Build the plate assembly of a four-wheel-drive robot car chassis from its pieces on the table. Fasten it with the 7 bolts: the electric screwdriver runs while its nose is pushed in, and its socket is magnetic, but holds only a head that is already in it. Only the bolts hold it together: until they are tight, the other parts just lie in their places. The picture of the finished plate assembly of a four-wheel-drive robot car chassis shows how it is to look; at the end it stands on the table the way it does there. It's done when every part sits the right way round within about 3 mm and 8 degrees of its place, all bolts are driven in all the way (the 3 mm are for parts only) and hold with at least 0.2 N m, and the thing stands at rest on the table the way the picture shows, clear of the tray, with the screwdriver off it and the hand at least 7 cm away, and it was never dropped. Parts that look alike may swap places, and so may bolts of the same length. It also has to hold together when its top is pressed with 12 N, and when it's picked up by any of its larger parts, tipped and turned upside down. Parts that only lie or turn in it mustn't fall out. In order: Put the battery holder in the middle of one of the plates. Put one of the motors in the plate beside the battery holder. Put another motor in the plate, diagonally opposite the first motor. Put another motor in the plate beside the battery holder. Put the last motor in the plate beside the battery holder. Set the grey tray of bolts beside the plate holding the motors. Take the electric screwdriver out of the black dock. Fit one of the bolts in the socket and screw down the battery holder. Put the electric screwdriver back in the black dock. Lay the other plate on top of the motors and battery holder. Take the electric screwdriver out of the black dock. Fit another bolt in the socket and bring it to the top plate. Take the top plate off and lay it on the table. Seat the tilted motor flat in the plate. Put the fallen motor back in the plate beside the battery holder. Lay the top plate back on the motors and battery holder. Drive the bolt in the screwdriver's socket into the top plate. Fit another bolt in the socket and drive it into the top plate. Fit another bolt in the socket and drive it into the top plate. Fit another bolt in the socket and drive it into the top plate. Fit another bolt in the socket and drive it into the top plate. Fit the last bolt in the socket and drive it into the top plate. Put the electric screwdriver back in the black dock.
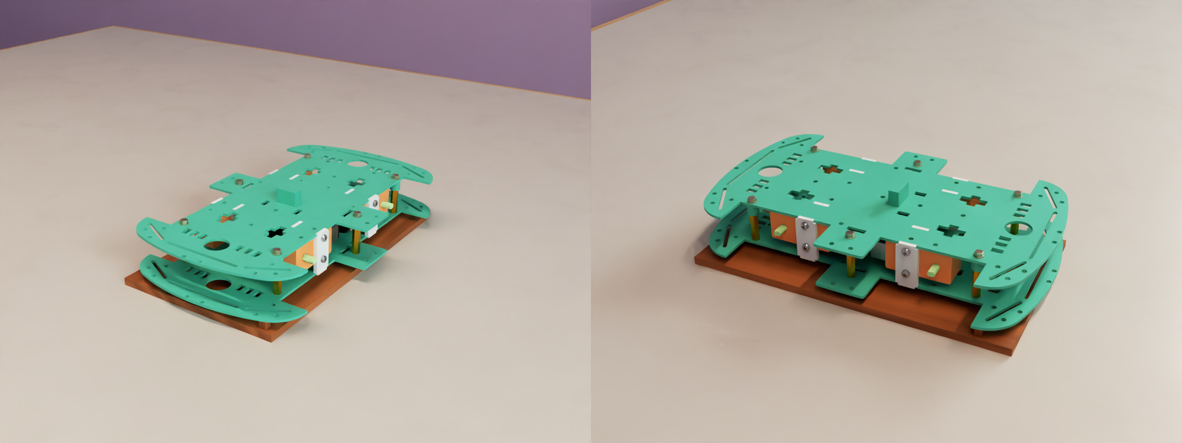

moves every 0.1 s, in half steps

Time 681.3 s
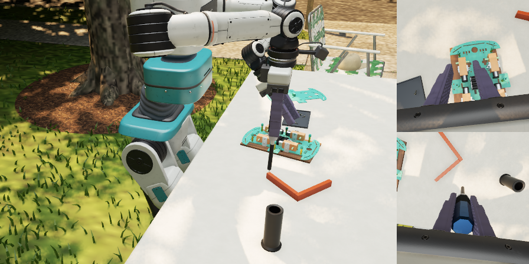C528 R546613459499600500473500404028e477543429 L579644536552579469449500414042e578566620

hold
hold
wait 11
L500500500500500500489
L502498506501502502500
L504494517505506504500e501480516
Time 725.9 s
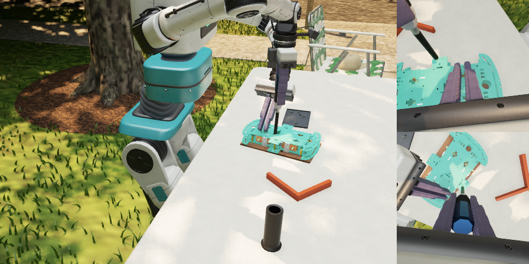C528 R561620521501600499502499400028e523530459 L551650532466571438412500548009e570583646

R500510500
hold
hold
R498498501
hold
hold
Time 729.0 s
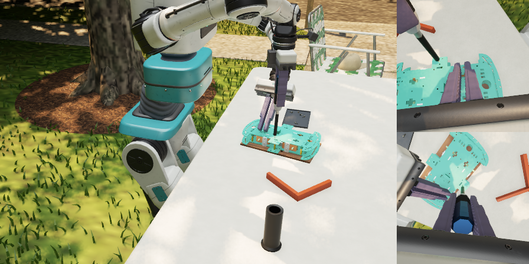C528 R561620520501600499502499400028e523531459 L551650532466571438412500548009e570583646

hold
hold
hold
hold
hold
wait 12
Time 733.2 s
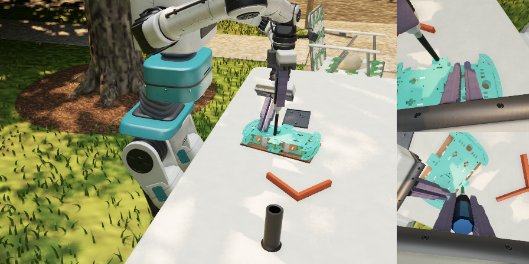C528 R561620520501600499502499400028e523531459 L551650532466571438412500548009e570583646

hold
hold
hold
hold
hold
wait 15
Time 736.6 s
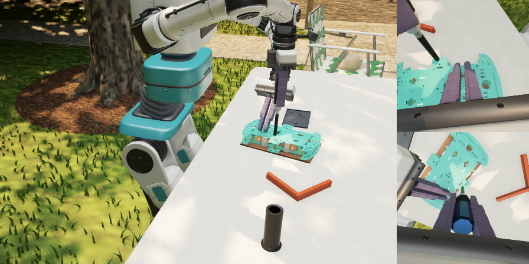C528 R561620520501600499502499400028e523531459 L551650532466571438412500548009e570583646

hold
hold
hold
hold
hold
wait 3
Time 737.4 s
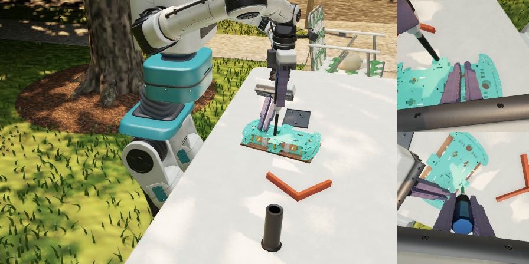C528 R561620520501600499502499400028e523531459 L551650532466571438412500548009e570583646

hold
hold
hold
hold
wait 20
R502500499
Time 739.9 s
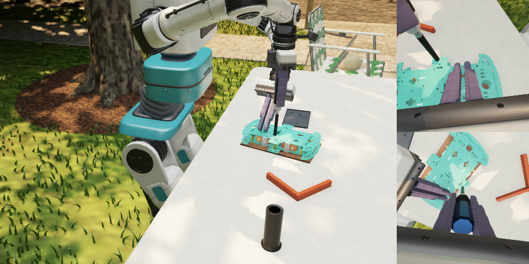C528 R561620520501600499502499400028e523531459 L551650532466571438412500548009e570583646

R503504501
R503508501
R502510499
R502508499
R502504499
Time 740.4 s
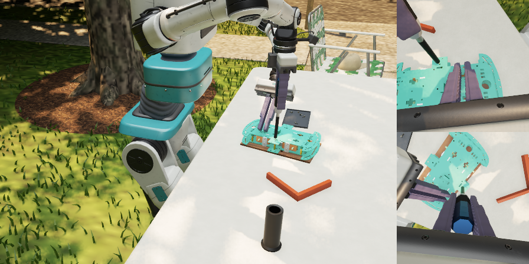C528 R561623520501600499502499400028e524532459 L551650532466571438412500548009e570583646

R502502499
hold
R501500502
hold
hold
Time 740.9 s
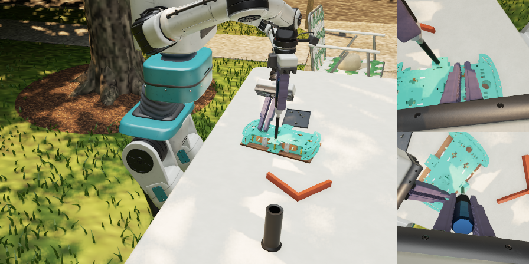C528 R562623520501600499502499400028e525533460 L551650532466571438412500548009e570583646

R497498499
hold
R501498497
hold
hold
R499500503
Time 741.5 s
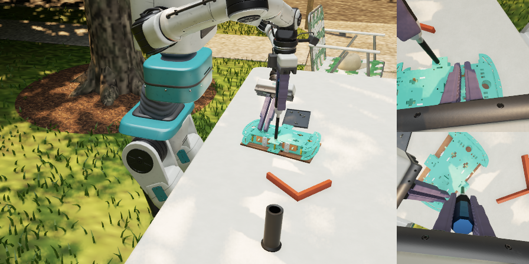C528 R562623520501600499502499400028e524532459 L551650532466571438412500548009e570583646

hold
R500498500
R499498498
R501498497
R502500499
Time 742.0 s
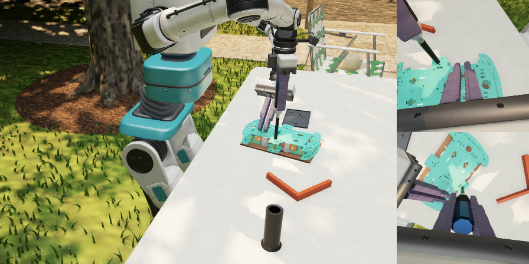C528 R561623520501600499502499400028e524533459 L551650532466571438412500548009e570583646

R501500502
R498500504
hold
R498502501e498496501
R500504500 Le502492499
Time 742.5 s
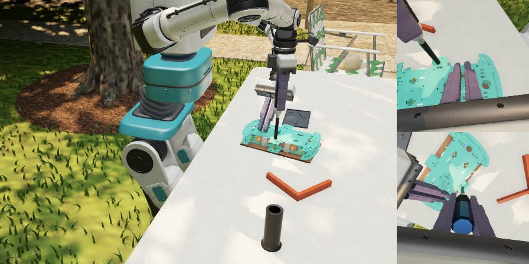C528 R561624520501600499502499400028e524532460 L551650532466571438412500548009e570583646

hold
hold
hold
hold
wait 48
L500502500
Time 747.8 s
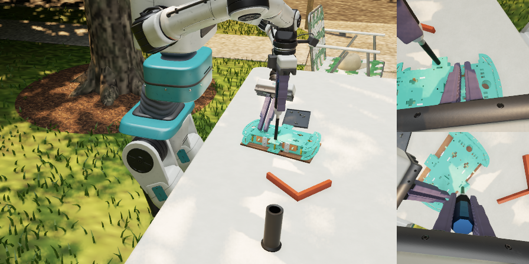C528 R561624520501600499502499400028e525532460 L551650532466571438412500548009e571582646

L500506500
L500510500
L500510500
L499508498
L499506498
hold
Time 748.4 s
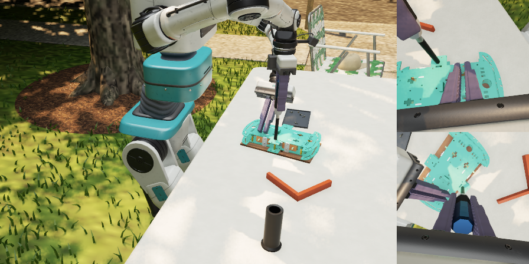C528 R561624520501600499502499400028e525532460 L551651532466571438412500548009e570583646

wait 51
R500500500
R497506499
R497510499
R500510500
R500514500
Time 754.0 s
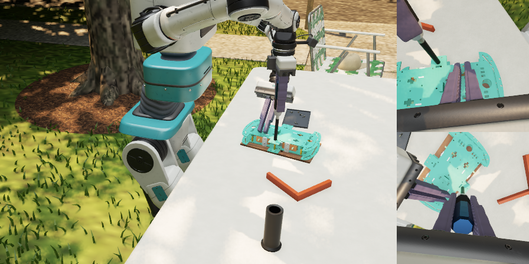C528 R561625520501600499501499400028e525532460 L551651532466571438412500548009e570583646

R500516500
R499516498
hold
hold
hold
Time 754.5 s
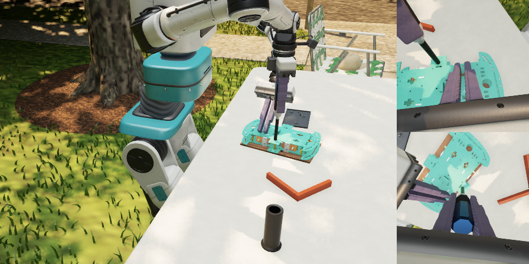C528 R561626521501600499501499400028e525533460 L551651532466571438412501548009e570583646

hold
hold
hold
hold
hold
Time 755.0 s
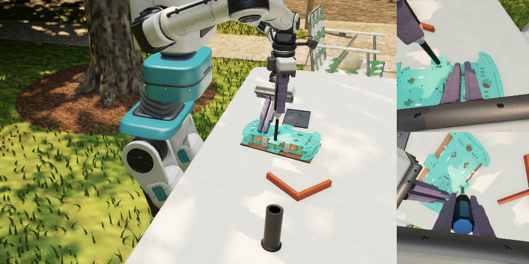C528 R561626521501600499502499400028e525533460 L551651532466571438412501548009e570584646

hold
hold
hold
hold
R500512500
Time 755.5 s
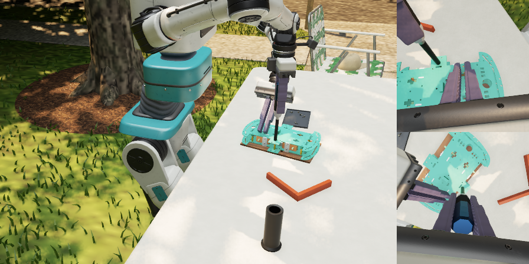C528 R561626520501600499501499400028e525533460 L551651531466571438412500548008e570584646

R500516500
R500518500
hold
hold
hold
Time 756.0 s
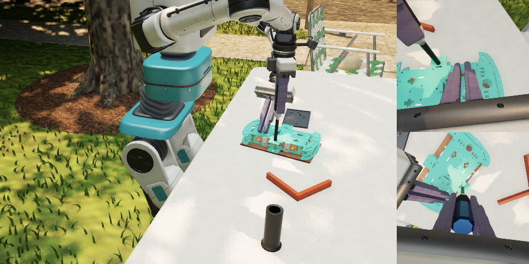C528 R561626521501600499502499400028e526533460 L551651531466571438412501548008e570584646

hold
R499516498
hold
hold
hold
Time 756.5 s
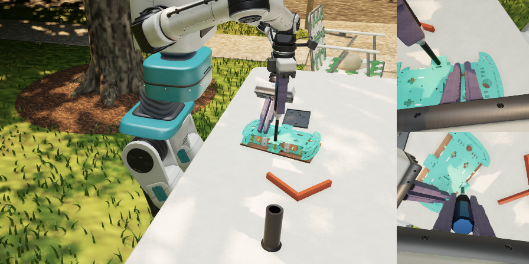C528 R561627521501600499502499400028e526533460 L551651531466571438412501548008e570584646

hold
hold
hold
R499514498503502501500
hold
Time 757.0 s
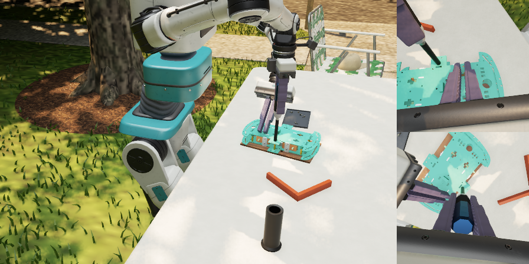C528 R561627520501600499502499400028e525533460 L551651531466571438412501548008e570584646

R500514500
hold
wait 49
R500512500
R500510500
R500502500
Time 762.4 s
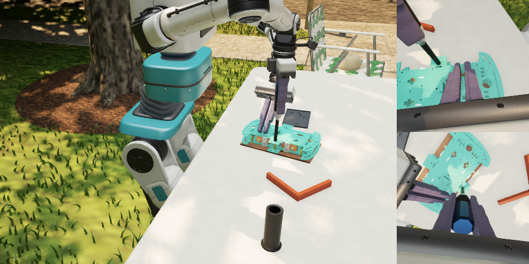C528 R561627520501600499502499400028e526533460 L551651531466571438412500548008e570584646

R500494500
R499484498
R499470498 L500504500
R498458501 L501496502502500499500
R501462502 L503486505503500498500
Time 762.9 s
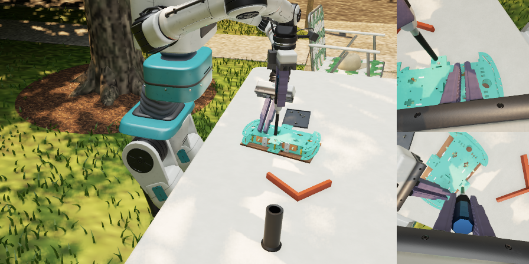C528 R561619520501600500502500400028e523531459 L551651532466571438412500548009e571583646

R501470502 L513474516506504494500
R502478499 L523472528510506489500
R499488498 L537476543515510483500
L551482557518512479500
L559488566518512479500
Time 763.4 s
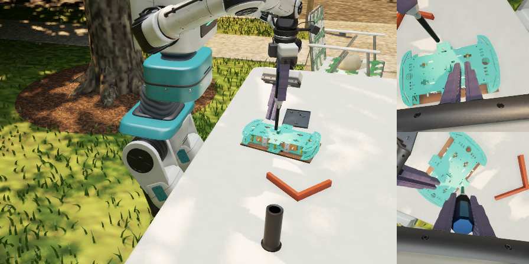C528 R561615520501600500502500400028e522529459 L561644543473582450417506555009e572574649

L563496571519512481500
L565500572520512483500
L565502572518512484500e496470517
Re500496504 L562506574518512484500
L561508577519512485500
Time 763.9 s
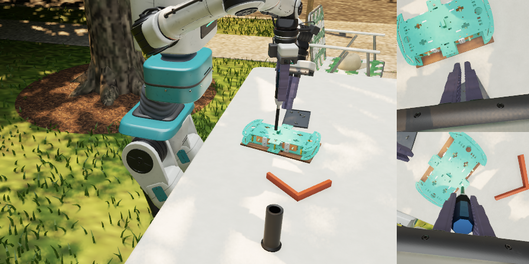C528 R561616520501600500502500400028e522529459 L577644562482592466424509565009e570566655

L563512576519512485500
L562518574519514485500
L564520573521514484500
L561524573521514484500
L558528568522514486500
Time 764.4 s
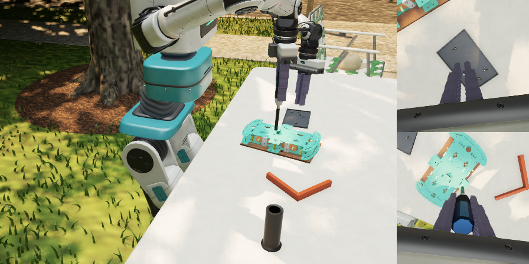C528 R561616520501600500502500400028e522528459 L594649582492599485435506576009e569563658

L552530559522514486500
L538524544519512488500
L523516528512508492500
L511508514507504496500
hold
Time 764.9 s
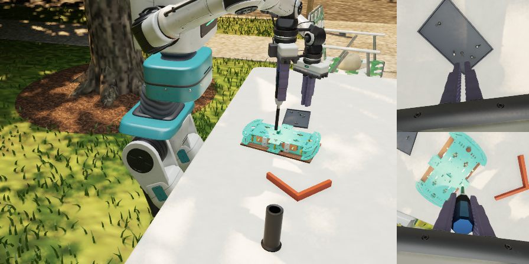C528 R561616520501600500502500400028e522528459 L603655593500600500442500582009e570564656

L500500500
hold
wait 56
L498502501500498500500
L497508499500496500500
L496516498500492500500
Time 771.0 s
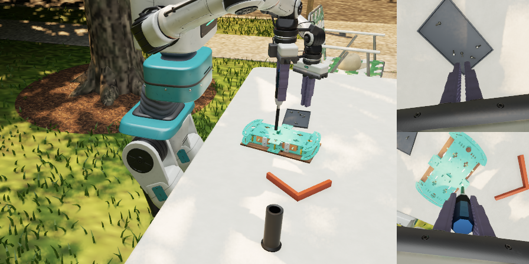C528 R561616520501600500502500400028e522528459 L603655593500600500441500581009e570564656

L493526497500488500500
L492532495500488500500
L495528496500492500500
L497522499
L498518501
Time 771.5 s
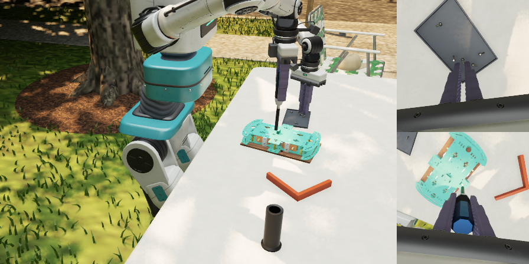C528 R561616520501600500502500400028e522528459 L602662592500600500435500576009e570568654

L498512501
L500506500
L500504500
hold
hold
L500502500500498500500
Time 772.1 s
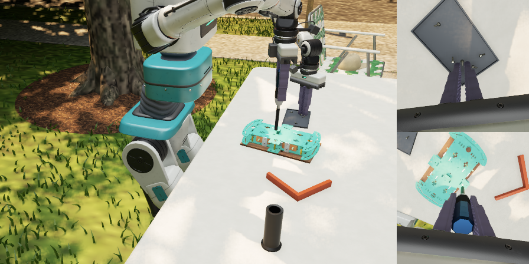C528 R561616520501600500502500400028e522528459 L601664593500600500435500576009e570568654

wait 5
L500502500500500500492
hold
hold
hold
hold
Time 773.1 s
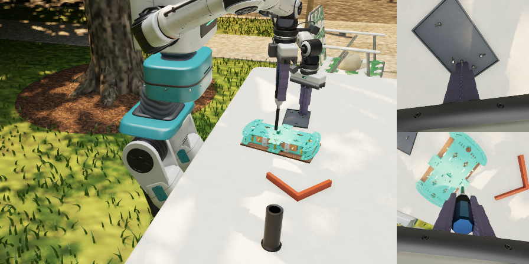C528 R561616520501600500502500400028e522528459 L601664592500600500434500575002e570568654

hold
hold
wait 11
R502498503 L498500501
R509496511506502498500 L500496500
R517492522514506496500 L500488500498498501500
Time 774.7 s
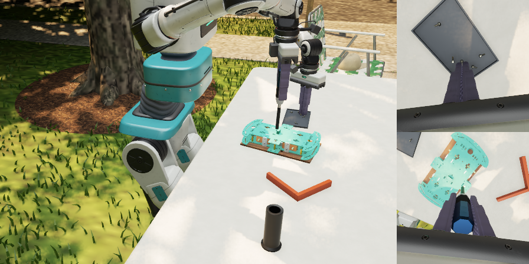C528 R562615521502600502501502400028e522529459 L601664593500600500434500575002e570568654

R528490539523510495500 L498476497492494503500
R538490556531514492500 L496470493483486506500
R550490570536516493500 L491472489470474512500
R555492579539516494500 L481476486463464519500
R555500581539516494500 L478482484455458526500
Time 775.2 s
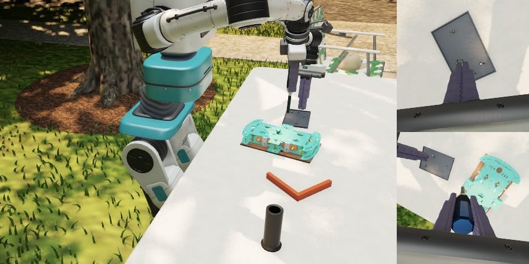C528 R575613540510594533488534407028e525536457 L598657590491596474418508557002e564568664

R554508580539516494500 L478486484453458530500
R553516575537514495500 L481490486456462528500
R547520570536512496500 L485492488464468525500
R536528560529510498500 L490494492475478521500
R526534548519506497500e519536519 L495496496486488511500
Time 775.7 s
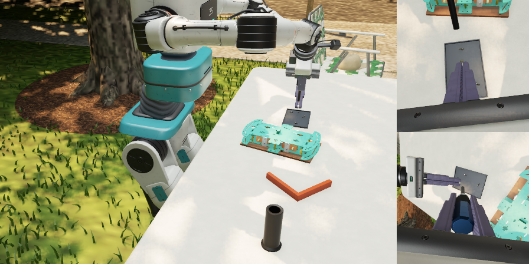C528 R587620559517579559479561424028e531551460 L594654587483579441404501528002e555574674

R515534538509504499500 L499500498493496504500
R508528528
R504520517
R501510509
R498504504
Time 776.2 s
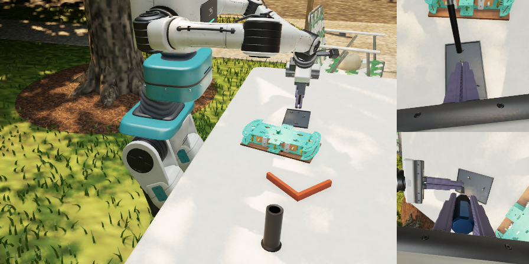C528 R589626564519578560478563426028e534555465 L594654586483578439404500527002e555574675

hold
hold
hold
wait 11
R501500502502504503500
R500508504506522517500
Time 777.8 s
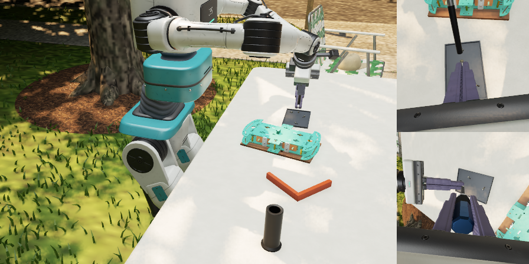C528 R589626565518577561473563427028e534555465 L594654586483578439404500527002e555574675

R500514507508540531500
R501514509509548537500
R501510509510544534500 L500498500
R502506506506526520500
R502504503501502502500
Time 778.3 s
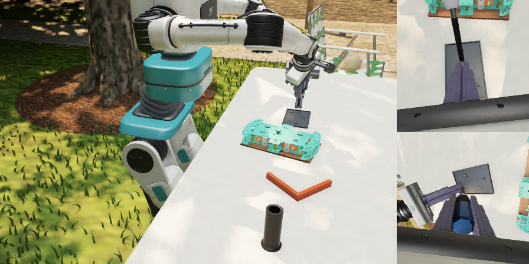C528 R589629567518578560436556447028e536553468 L594654586483578439404500527002e555574675

R501500502494472475500
R499498503489446457500
R499498503486434449500
R499500503484432446500
R499500503484430446500
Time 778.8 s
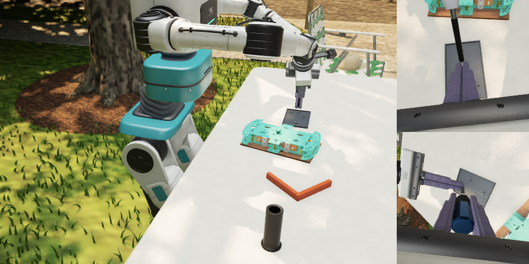C528 R590629567519578560492562422028e536557467 L594654587483578440404500527002e555574674

R501500502488444455500
R503500501501496497500
R501498502512546537500
R500498500515566552500
R498500501516570554500
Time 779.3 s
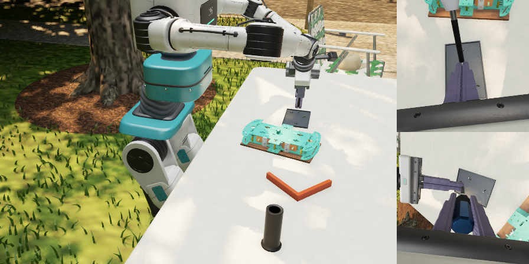C528 R590630567519578560474563427028e536558467 L594654586483578439404500527001e555574675

R497500499516570554500e503470508
R496500498514556543500
R499500498502504503500
R502502499489454464500
R503498501484434449500
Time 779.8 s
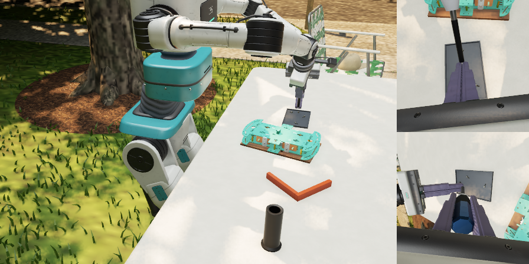C528 R590630567519578560467563429028e536555468 L594654586483578439404500527001e555574674

R502496503484430446500
R502496506485430443500
R502494506487442454500
R498496504498492494500
R497500502512542533500
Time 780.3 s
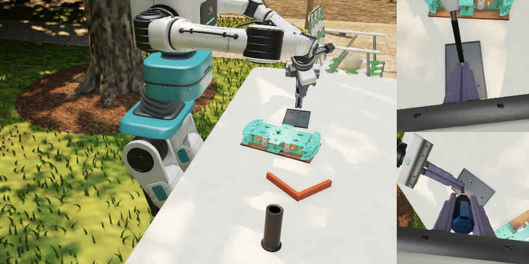C528 R590629568519578560510559420028e536559467 L594654587483578439404500527002e555574674

R499502498516560547500
R501502497515554542500
R502502499507524519500
R500500500500496496500
R499496498497490492500
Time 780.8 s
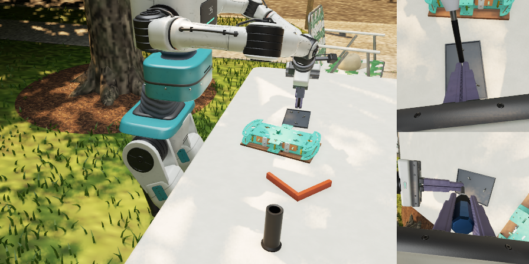C528 R590630567519578560478563426028e536558467 L594654586483578439404500527002e555574674

R498494497
hold
hold
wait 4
R500500500
R498502501 L501502502500498500514
